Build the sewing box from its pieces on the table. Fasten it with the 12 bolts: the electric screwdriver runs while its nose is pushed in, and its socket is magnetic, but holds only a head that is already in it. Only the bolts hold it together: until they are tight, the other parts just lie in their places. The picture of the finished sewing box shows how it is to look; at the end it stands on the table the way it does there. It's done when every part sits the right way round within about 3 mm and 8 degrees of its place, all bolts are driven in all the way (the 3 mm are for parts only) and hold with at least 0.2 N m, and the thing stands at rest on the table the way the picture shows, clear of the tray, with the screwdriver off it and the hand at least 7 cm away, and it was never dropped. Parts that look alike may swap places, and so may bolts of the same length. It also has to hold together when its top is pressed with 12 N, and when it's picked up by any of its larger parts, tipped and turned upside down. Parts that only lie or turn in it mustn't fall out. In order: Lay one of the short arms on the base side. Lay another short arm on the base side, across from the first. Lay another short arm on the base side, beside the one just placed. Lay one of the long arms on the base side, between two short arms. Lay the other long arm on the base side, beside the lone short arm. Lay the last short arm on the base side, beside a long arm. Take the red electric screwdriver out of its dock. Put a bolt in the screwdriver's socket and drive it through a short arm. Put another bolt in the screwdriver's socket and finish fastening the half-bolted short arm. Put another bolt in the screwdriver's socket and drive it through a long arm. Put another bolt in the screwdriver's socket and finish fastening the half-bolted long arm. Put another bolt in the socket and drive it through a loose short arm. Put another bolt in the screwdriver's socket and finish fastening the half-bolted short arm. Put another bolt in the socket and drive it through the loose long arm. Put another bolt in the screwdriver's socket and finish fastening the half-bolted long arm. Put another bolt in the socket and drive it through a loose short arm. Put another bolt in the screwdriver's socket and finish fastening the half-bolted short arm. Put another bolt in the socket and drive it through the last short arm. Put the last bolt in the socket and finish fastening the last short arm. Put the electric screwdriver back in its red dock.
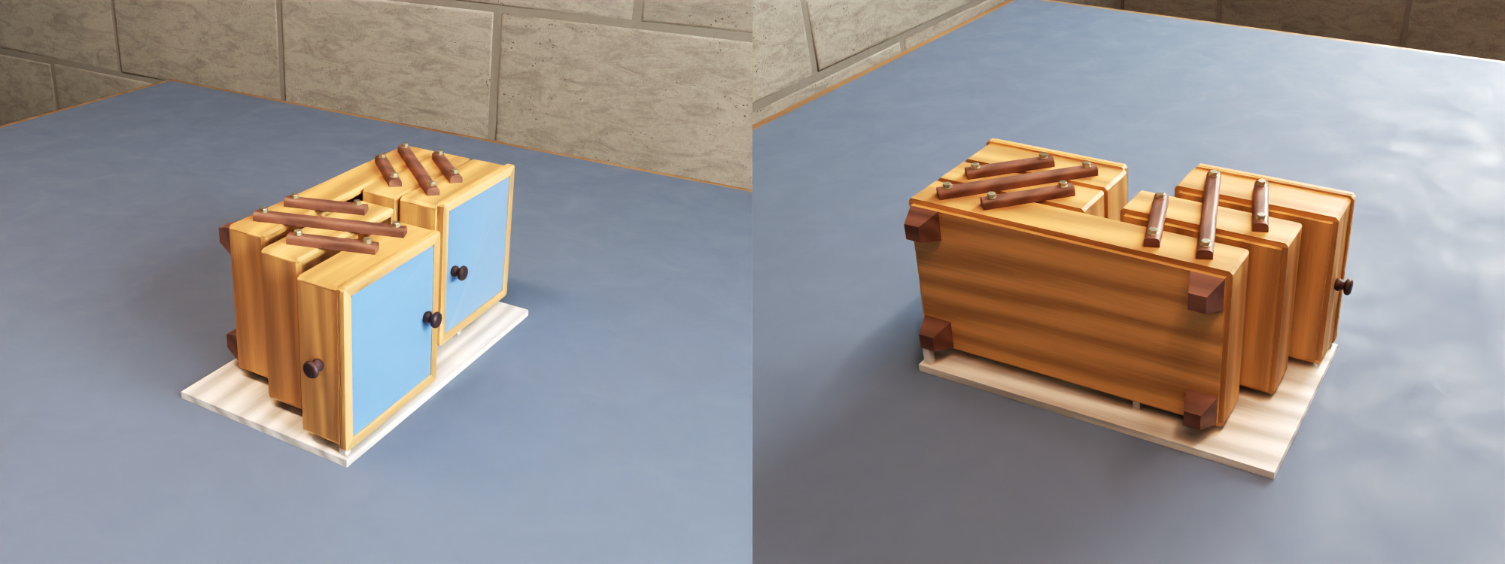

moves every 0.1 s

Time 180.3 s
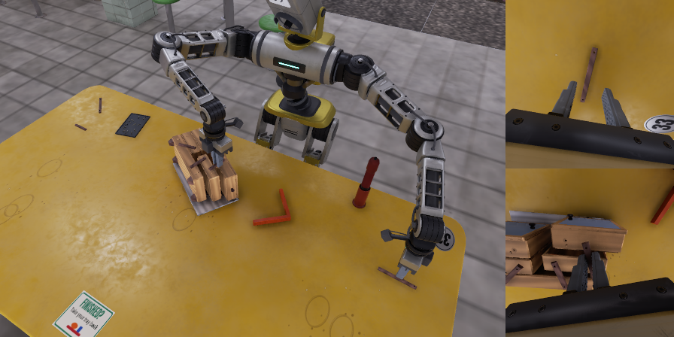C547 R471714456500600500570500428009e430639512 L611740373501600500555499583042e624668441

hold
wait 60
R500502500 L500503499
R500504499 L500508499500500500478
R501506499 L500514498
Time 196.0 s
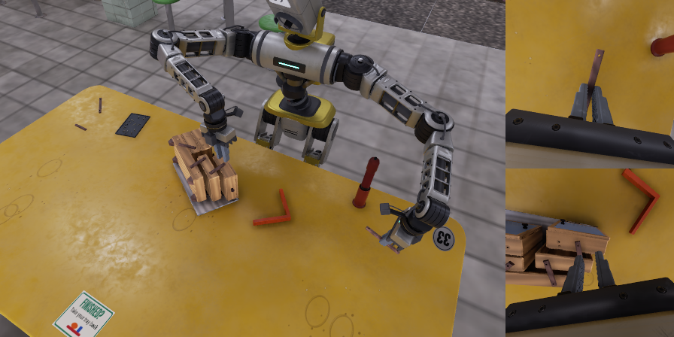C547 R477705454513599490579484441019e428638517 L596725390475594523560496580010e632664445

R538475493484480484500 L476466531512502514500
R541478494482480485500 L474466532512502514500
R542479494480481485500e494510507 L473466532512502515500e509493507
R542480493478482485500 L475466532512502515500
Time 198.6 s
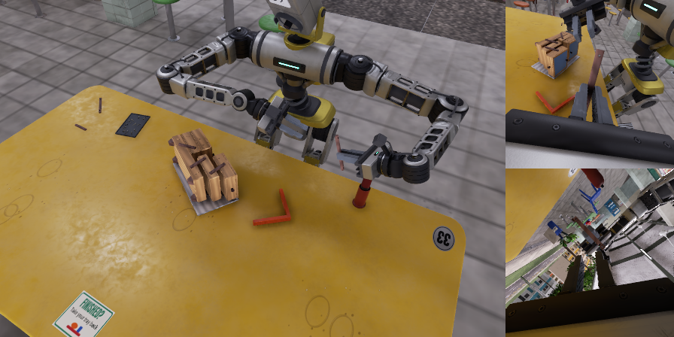C547 R539670445584516448552448568019e430665510 L564679433432538563568500574010e644659456

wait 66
B499500499
R499500500500501500500 L499500500500501500500 B494500493
R495500501500502500500 L494500499500502500500 B484500483
R489500502500503500500 L487499499500503500500 B472501471
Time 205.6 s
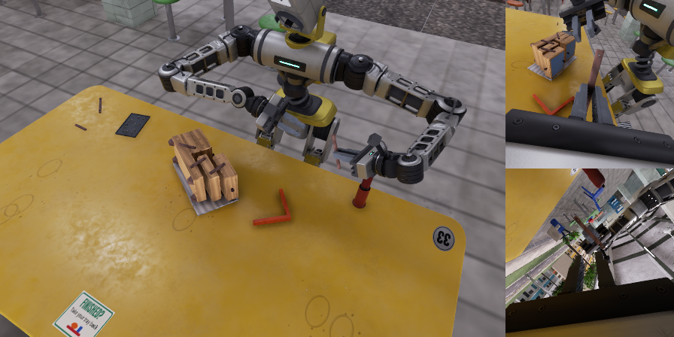C547 R536670449581517444556448565019e431667516 L560679435436538566571499570010e642659455

R485499504499504500500 L483499500500504500500 B461501461
R484499504499505500500 L482499501500505500500 B452502451
R484500505500505500500 L481499501499505500500 B444503443
R486500505500504500500 L483499502499504500500 B439504437
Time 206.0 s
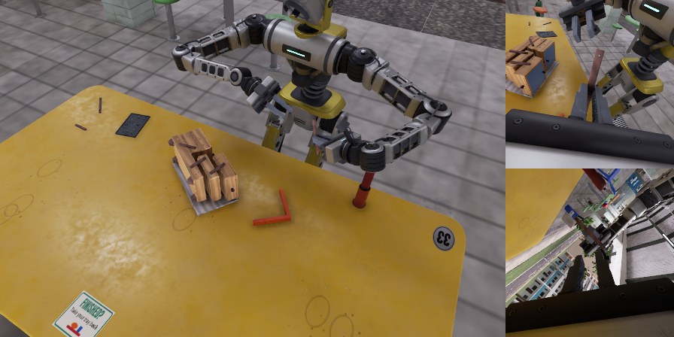C547 R527670472567516427569448551019e436670555 L547679453452539579585499552010e632661454

R489499505500503500500 L487500503500503501500 B435504433
R492499503500503500500 L490500502500502501500 B433504430
R494500503 L493500502500501500500 B432504430
B434504432
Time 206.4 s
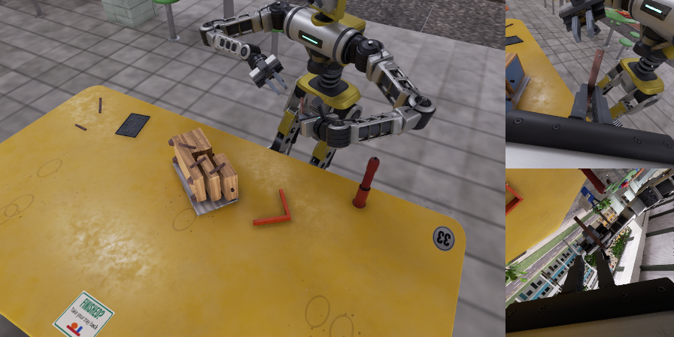C547 R526670504548516413579448534019e457671605 L541679480472538588595500531010e623662460

R501500499 L501500499 B438504435
R504501496 L504501497500499500500 B444504441
R505501494500498500500 L507501495500498500500 B450503448
R508500492500497500500 L510500494500497500500 B459502457
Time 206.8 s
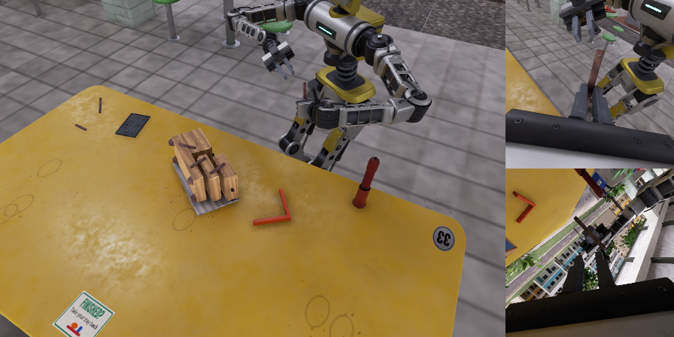C547 R534670525534516407583449521019e483671639 L546679500485539591599500516010e622662468

R509500491500496500500 L512500492500497500500 B469501467
R510501489501496500500 L514501490501496500500 B480500479
R511500488500495500500 L516501490501495500500 B491500490
R511500489500495500500 L516500491500496500500 B502500494
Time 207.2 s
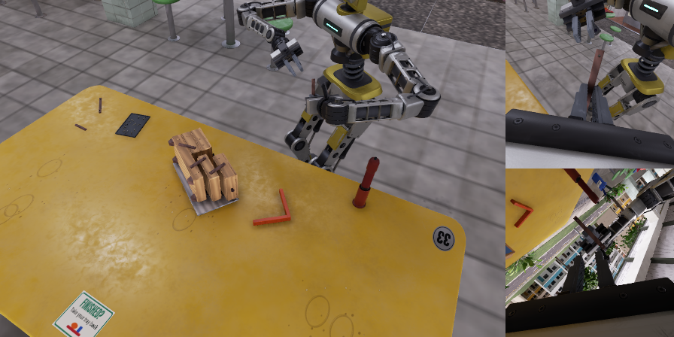C547 R542670528535516408583449522019e494668645 L554679502484538591599500517010e630661472

R507501492 L509501493500498500500 B513500488
R499501499500500500500 L499501499 B524499476
R491501505500503500500 L489500504500502499500 B534498465
R488500509500504500500 L485500507500504499500 B543498456
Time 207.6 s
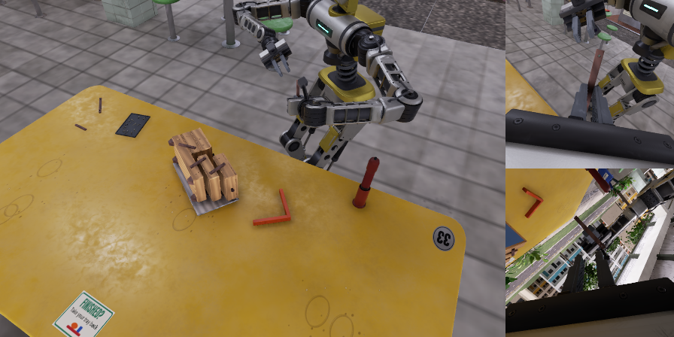C547 R525670528526516405585449514019e488668647 L535679502492538592600500509010e615660467

R489501509500504499500 L485500508500505500500 B551498447
R491500508500504500500 L487501507500504500500 B558497440
R492500508500504500500 L488501507500504500500 B563496435
R494500507500503500500 L491500507500503500500 B566496432
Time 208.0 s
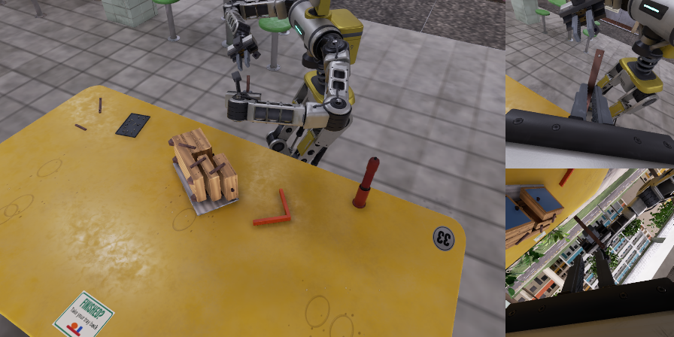C547 R487670538503516401586449494019e478671661 L490679510515538591599500484010e561662459

R496501506 L494499506 B568496430
R498500503500501500500 L497500504500501500500 B568496431
R499500502 B566495433
R501500500 L501500500 B562496436
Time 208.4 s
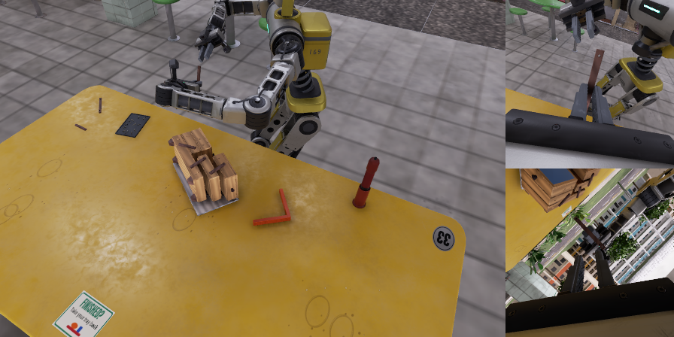C547 R449670554481517403582449475019e467672677 L446679527535538586593499463010e503663461

R502499499500499500500 L503499498499499501500 B557497441
R503499495500498500500 L504499495500498501500 B550497448
R503499492500498500500 L505500492500497500500 B542498456
R504500491500497500500 L507500490500496500500 B533499466
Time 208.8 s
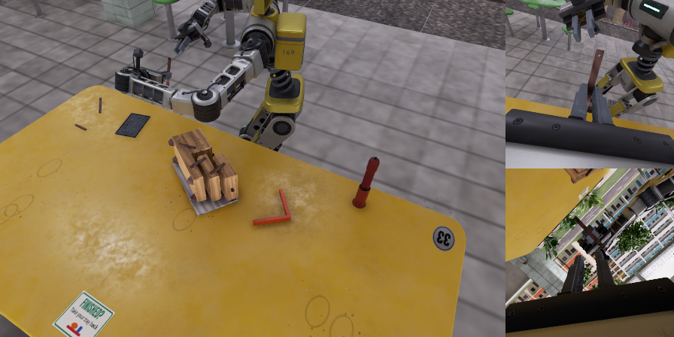C547 R425670567470516406578448466019e459671688 L419679540544538581588500452010e464662469

R505500488500496500500 L509499487500496500500 B523500476
R505499485500495501500 L509499484500495500500 B512500487
R505499485500495500500 L509499484500495500500 B503500498
R505500485500495500500 L510500483500495500500 B501500508
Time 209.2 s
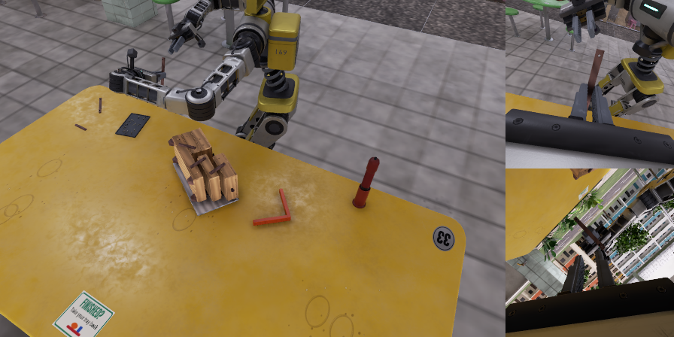C547 R422670565474516405580448469019e454668688 L417679537541538583590500456010e460660468

R504500485500496500500 L509500484500496500500 B502500516
R503500486500496500500 L507500486500496500500 B505500523
R503500488500496500500 L507500487500496500500 B507500531
R504500489500496500500 L508500488500496500500 B509500539
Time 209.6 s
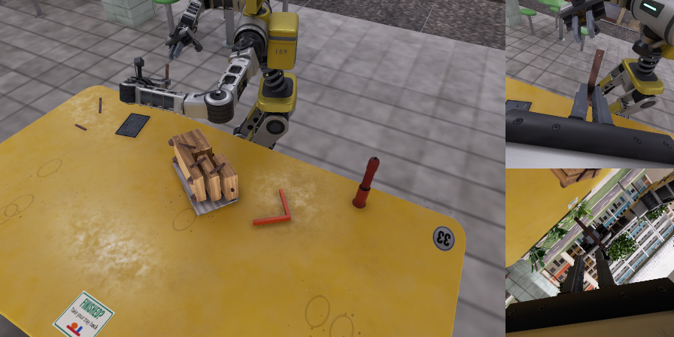C547 R424670552487516402584449481019e442664679 L423679524529539588595500469010e475658462

R504500489500497500500 L508501488500497500500 B510500546
R505500489500497500500 L508500489500497500500 B511501552
R505500490500497500500 L508500490500497500500 B511501559
R505500491500497500500 L508500491500497500500 B512501565
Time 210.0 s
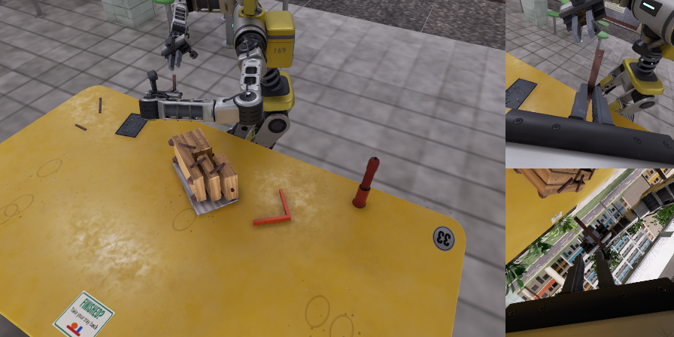C547 R429670534508516402586448498019e423661663 L433679507510539592599500490010e497656457

R505500493500497500500 L508500493500498500500 B514501570
R505500494500497500500 L507500495500498500500 B515501573
R504500495500498500500e499485493 L506500495501498500500 B515501577
R505500496500498500500 L506500496501498500500 B516501580
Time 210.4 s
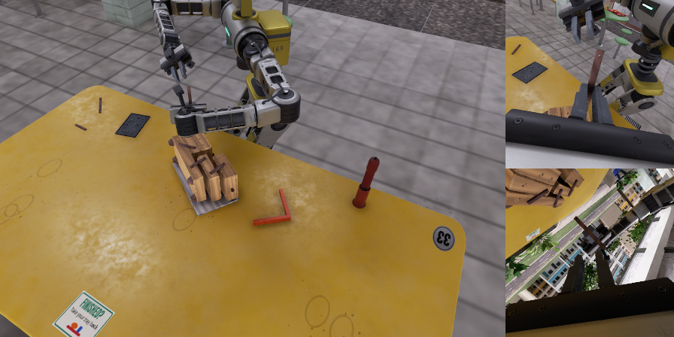C547 R439670515533516407583448521019e402655638 L450679489486538591599500515010e524655457

R505500496 L506500497500498500500 B516501583
R503500497500499500500 L505500498 B517501584
R503500499 L504500499 B517501585
R502499499500499501500 L502500499 B517501584
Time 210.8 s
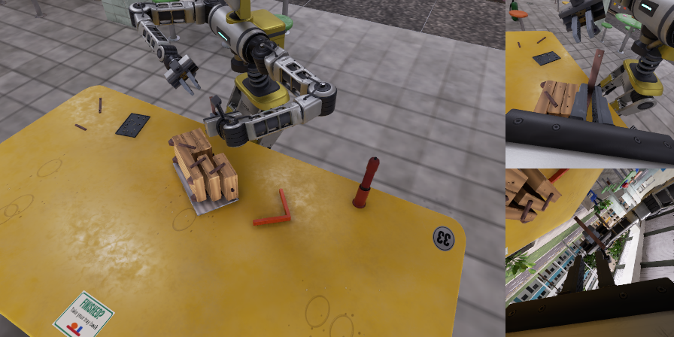C547 R454670498557516419575448542019e386653607 L472679476462538584591500541010e551654465

B516502583
R499500500500500500500 L500500500 B516502582
L498500500 B515501579
R497500501500501500500 L496500501 B515501576
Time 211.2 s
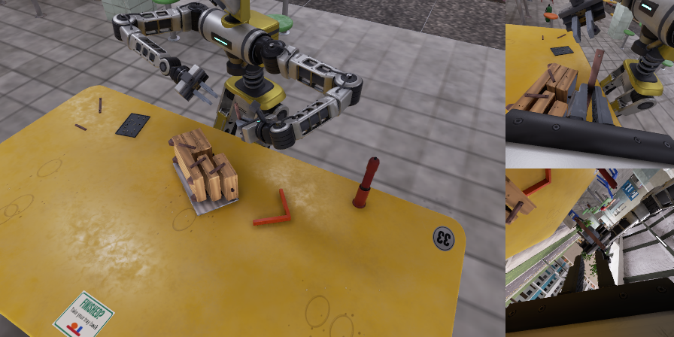C547 R470670486574516435562449559019e379651575 L492679469443538573579500561010e572654478

R495500502500502500500 L494500501500501500500 B514501571
R494500501500502500500 L494500500500502500500 B513501567
R493500501500502500500 L493500499500502500500 B512501561
R493499501500502500500 L492499499500502500500 B511500555
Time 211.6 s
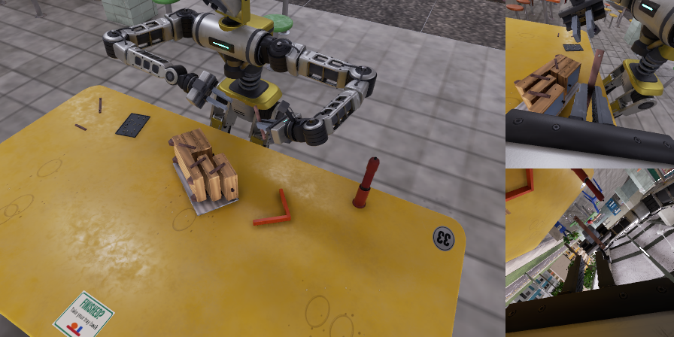C547 R482670480584516448552449568019e376655550 L507679467432538562567500574010e586655490

R492500500500503500500 L490500498500503500500 B510500549
R490500500500503500500 L489500498500503500500 B508500542
R490501500500503500500 L489500497500503500500 B507500535
R490500500500503500500 L489500497500503500500 B505500527
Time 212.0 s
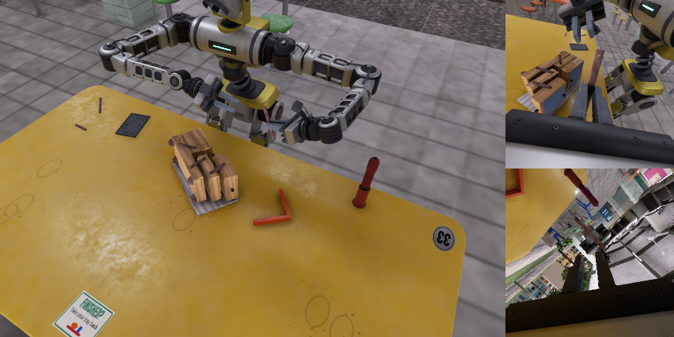C547 R488670477588517455547449572019e376659536 L514679466427538557562500579010e591657495

R489500500500503500500 L487500497500503500500 B504500519
R488500500500504500500 L486500497500504500500e491501486 B502500511
R488500500500504500500 L486500496500504500500
R489500500500503500500 L488500497500503500500
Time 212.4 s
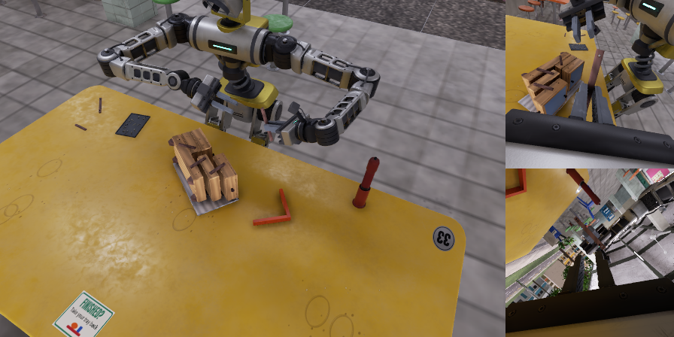C547 R485670476587517453549449571019e374664534 L511679464429538559564500577010e590658493

R492500500500502500500 L491500498500502500500
R496500500 L495499499
R497500500500501500500e499508502 L497500499
Le499500499
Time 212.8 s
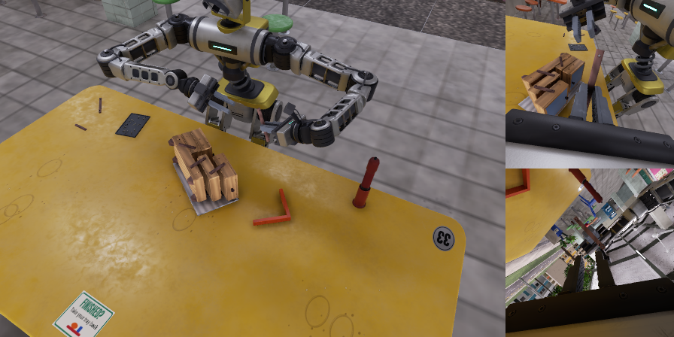C547 R483670476586517451550449570019e373666536 L509679464430538560565500576010e588660490

hold
hold
hold
hold
R500500500
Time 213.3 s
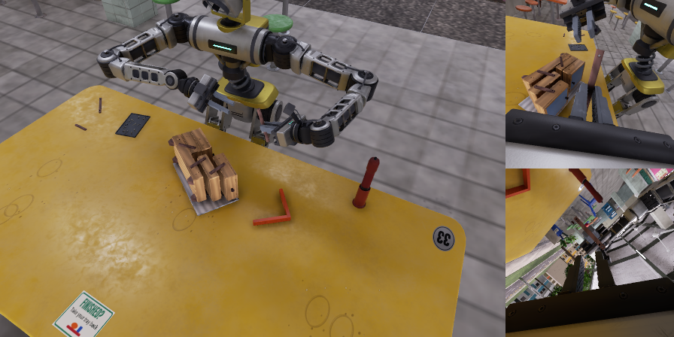C547 R483670476586517451550449570019e373666537 L509679464430538560565500576010e588659490

hold
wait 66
R497500502502501500500 L498501500498501500500
R492499505504501499523 L495503500495502500500
R482498512509503499500 L489507500489505500500
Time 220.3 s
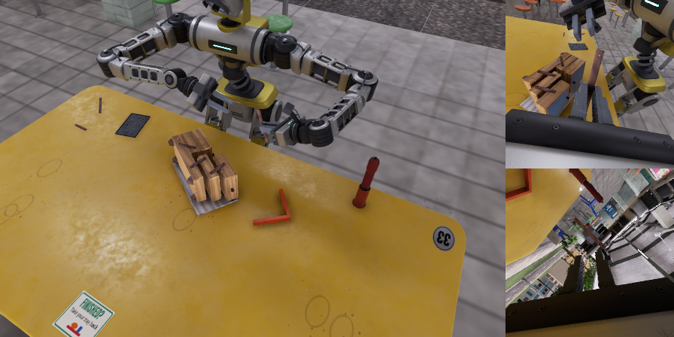C547 R482670477585518451550447568030e371666538 L508679464430540560566502575010e587659490

R472498518515505498500 L483511500482508500500
R464499524519506497500 L479514499477510500500
R459499527521507497500 L477516498475512500500
R457499528522507498500 L476516497475513500500
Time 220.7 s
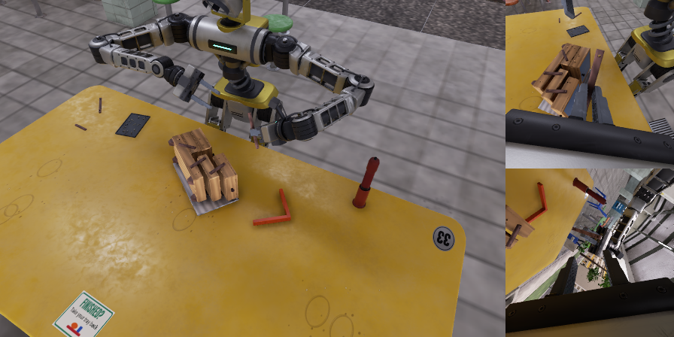C547 R467669486582527449553430547042e361659553 L499685463439557554576524561010e583661485

R457498529523507498500 L475515497475514500500
R457498529523507497500 L475514497476515499500
R458498530523507497500 L475515498477516498500
R459499530523507497500e494494552 L475515498478518497500
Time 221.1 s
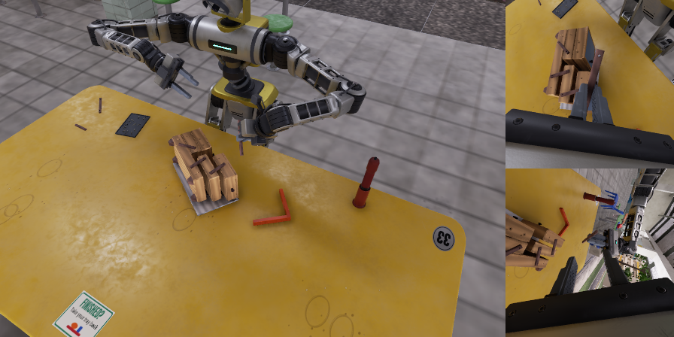C547 R449669499577541452554417515042e355655575 L489691462451576543587539530010e575662478

R460498530522507497500 L476514497478519496500
R459499530521509497500 L476513497479519496500
R458500529520510498500 L476515498480520495500
R457500528520512499500 L476514498481520494500
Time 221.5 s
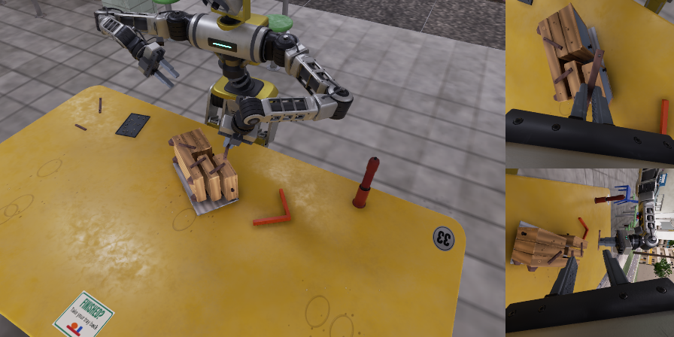C547 R431668512573552456550415482042e356653597 L478697461467590529592537491010e563661470

R456501528520513499500e511502542 L476514498483521493500
R455502528519514499500 L477513497484522492500e463497486
R455501528519514499500e513504533 L477513497485522491500
R455501528520514499500 L478513498486522491500
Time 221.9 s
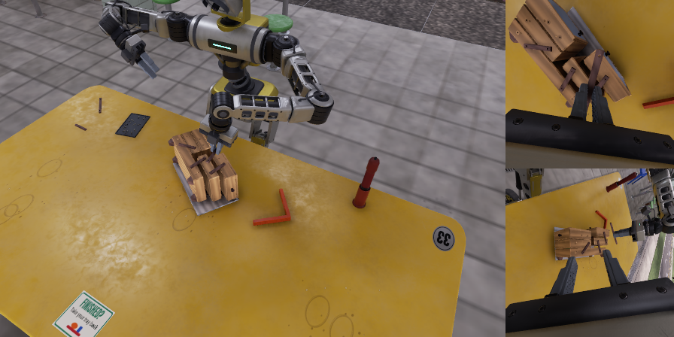C547 R412669524565563458541424450042e361653615 L468703459485598514587520455010e546661464

R455502528520514499500 L478515498487522491500e462495493
R455501528519514500500e510501518 L481514498489518492500
R456501529519515500500 L487516499492513494500
R457501529519515500500 L494515498496507497500
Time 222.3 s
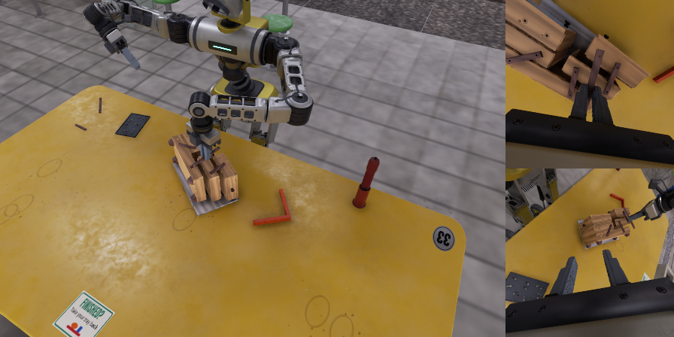C547 R394669536558573464526441423042e366654623 L460710459499600501573501431010e533661462

R457501529518516500500 L498511498498503499500
R457502529517517501500e506501509 L500507500
R457503529517518502500
R458508527516518502500
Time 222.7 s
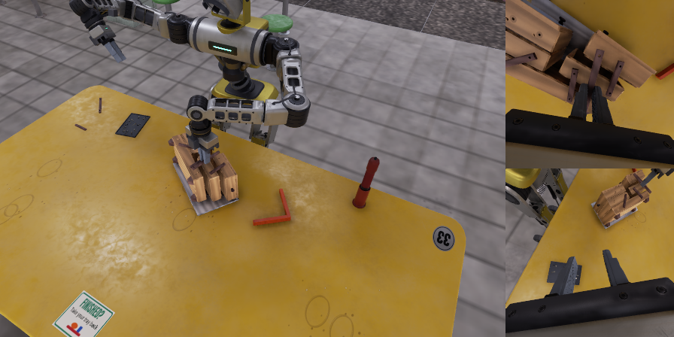C547 R376670549550582470505463407042e369654628 L460713459500600499571499429010e532662462

R460514525515518502500
R464524523514519503500
R468533522514520503500e509499511
R470539521513520503500
